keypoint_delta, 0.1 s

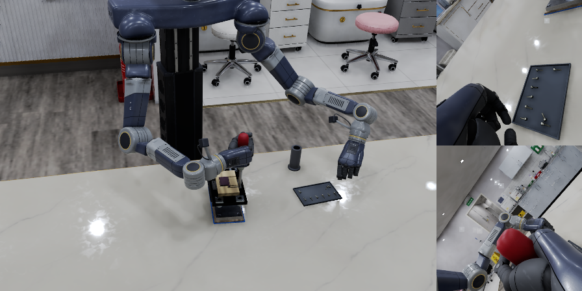R 114 906 1363, 30 -6 95, 95 -8 -30, 0, tips 35 62 104, 19 35 71, 5 36 68, -10 32 63, -22 31 60. L 462 1087 1388, 0 100 -1, 47 1 88, 0, tips 18 -36 106, 18 -58 108, 6 -43 74, -10 -40 66, -21 -39 60. Base. Camera 1149, 1 57 82, 100 -2 0

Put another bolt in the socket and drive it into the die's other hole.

R501509499499494500499494500t500502499i502510484m500509489r498511491l501508489 L500501499500500501500500501t500500500i500499501m500500500r500500500l500500500 B500500500
